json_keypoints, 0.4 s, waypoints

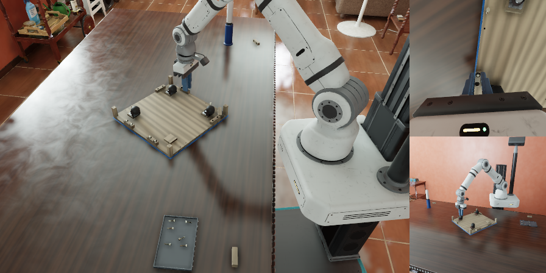R 447 -439 40, 0 0 -100, 58 81 0, 14. Base. Camera 486 645 776, -7 -73 -68, -99 10 0
{"arm": {"points": [446.0, -438.4, 159.8, 436.6, -452.8, 39.8, 456.4, -425.2, 39.8]}, "base": [0.0, 0.0, 0.000]}

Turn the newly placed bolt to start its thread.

{"arm": {"points": [446.2, -438.3, 156.1, 436.7, -452.8, 36.1, 456.5, -425.2, 36.1]}}
